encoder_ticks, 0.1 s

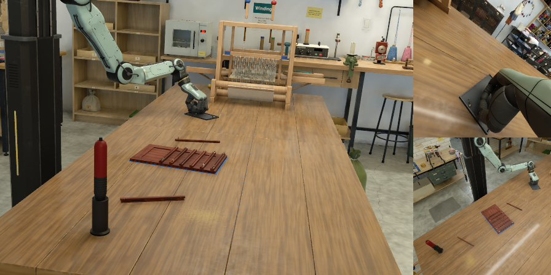R joints -64 29 68 -33 -84 69, 447 526 0, -2 1 -100, 100 -9 -2, 0, tips 23 49 127, 25 65 129, 8 52 80, -13 49 71. Torso joints 610. Base. Camera 1140 -1741 566, -26 93 -28, 96 29 7
1317,2376,2827,1670,1095,2832,0,23,49,127,25,65,129,8,52,80,-13,49,71,610,0,0,2048

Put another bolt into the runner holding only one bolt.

1317,2376,2826,1670,1095,2832,0,23,50,126,25,63,129,8,53,79,-13,49,70,610,0,0,2048
